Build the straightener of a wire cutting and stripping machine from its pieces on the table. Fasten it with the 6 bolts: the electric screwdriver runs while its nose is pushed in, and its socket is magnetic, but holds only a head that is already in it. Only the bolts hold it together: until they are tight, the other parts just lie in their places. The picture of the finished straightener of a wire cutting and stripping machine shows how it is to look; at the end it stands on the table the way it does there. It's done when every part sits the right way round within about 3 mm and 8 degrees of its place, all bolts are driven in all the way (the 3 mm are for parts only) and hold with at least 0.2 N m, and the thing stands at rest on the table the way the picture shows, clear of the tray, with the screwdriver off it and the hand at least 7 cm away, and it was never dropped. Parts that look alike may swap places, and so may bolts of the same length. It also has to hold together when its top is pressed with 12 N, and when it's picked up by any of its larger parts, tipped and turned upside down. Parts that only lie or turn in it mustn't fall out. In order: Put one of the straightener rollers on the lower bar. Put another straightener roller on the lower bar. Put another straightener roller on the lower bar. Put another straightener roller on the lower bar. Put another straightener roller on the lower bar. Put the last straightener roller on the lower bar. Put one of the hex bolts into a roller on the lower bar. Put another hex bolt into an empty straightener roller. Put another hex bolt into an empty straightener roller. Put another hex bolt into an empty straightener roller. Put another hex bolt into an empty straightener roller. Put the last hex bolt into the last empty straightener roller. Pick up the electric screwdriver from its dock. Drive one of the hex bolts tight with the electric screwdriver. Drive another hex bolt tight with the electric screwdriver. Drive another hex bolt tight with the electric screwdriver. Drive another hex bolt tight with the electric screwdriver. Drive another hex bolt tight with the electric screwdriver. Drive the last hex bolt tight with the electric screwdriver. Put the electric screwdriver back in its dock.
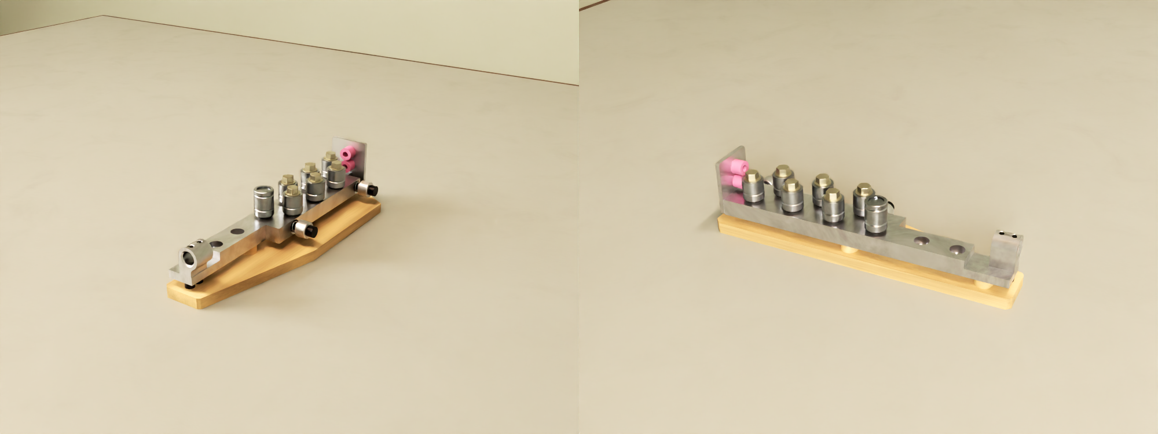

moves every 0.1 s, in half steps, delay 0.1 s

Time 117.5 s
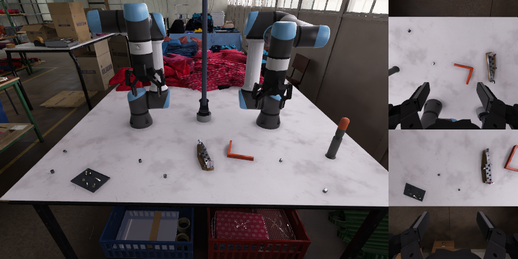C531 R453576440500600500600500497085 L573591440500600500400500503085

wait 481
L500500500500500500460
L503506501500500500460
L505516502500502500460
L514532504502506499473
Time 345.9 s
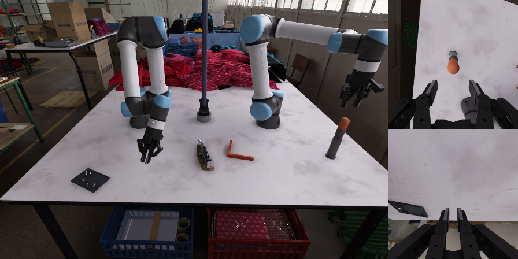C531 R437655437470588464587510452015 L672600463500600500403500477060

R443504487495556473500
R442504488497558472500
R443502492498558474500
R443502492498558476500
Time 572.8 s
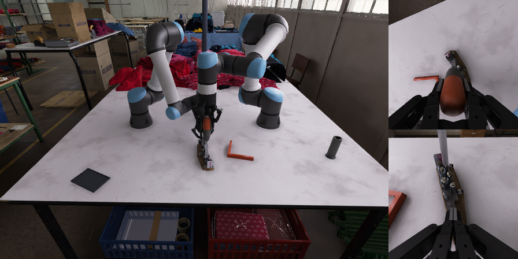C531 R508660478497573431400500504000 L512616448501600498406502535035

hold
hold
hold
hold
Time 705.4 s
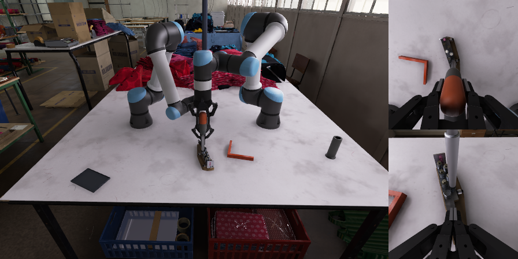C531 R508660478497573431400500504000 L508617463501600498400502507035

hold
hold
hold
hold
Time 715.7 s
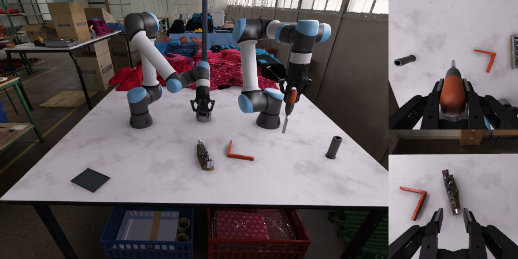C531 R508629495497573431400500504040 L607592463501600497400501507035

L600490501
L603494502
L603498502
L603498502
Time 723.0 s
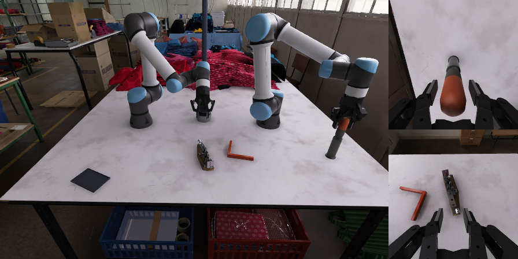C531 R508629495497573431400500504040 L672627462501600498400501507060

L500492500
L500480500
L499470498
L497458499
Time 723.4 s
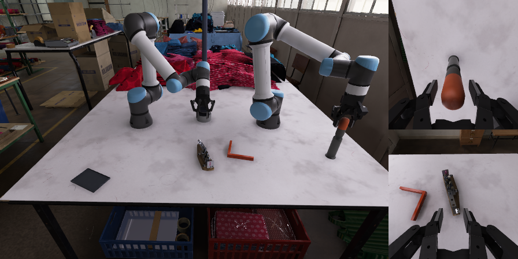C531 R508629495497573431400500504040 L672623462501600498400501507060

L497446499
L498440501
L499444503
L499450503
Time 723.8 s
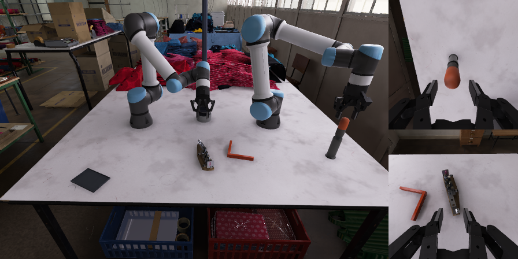C531 R508629495497573431400500504040 L672611462501600497400501507060

L498458501
L500468500
L500482500
L501492502
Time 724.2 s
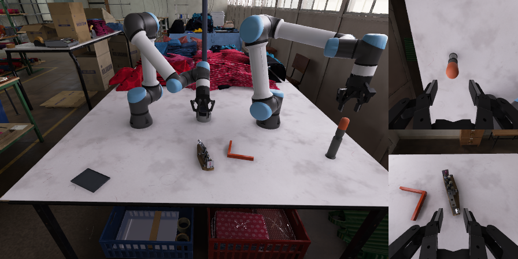C531 R508629495497573431400500504040 L672604463501600498400501507060

hold
hold
hold
hold
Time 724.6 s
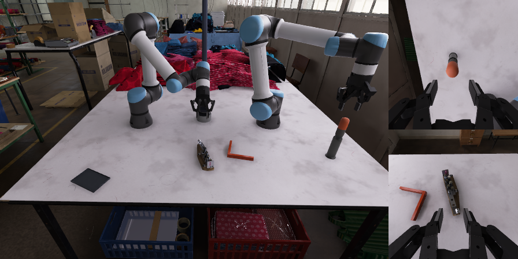C531 R508629495497573431400500504040 L672603463501600498400501507060

hold
hold
hold
hold
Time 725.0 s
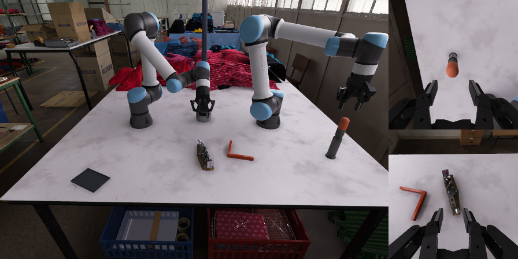C531 R508629495497573431400500504040 L672603463501600498400501507060

hold
hold
hold
hold
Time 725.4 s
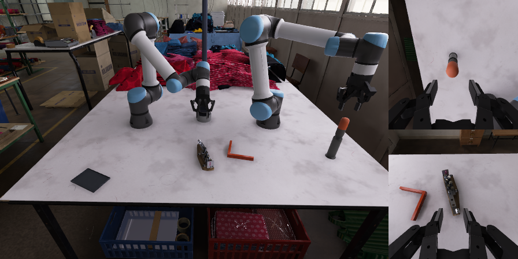C531 R508629495497573431400500504040 L672603463501600498400501507060

done
